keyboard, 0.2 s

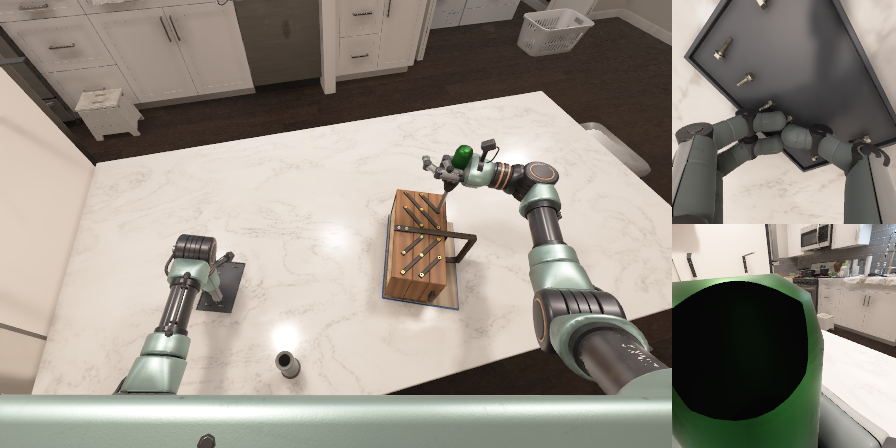R 209 487 508, -94 4 34, 34 2 94, 0, tips 0 6 137, 12 -31 60, -12 -31 61. L -351 783 305, -22 98 1, 67 16 -73, 0, tips 0 7 127, 12 -7 129, -12 -7 129. Base. Head 0 56. Camera 786, 0 83 56, 100 0 0

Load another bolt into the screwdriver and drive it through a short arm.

L> f1 s1 thumb 0 -1 -1 index 0 1 1
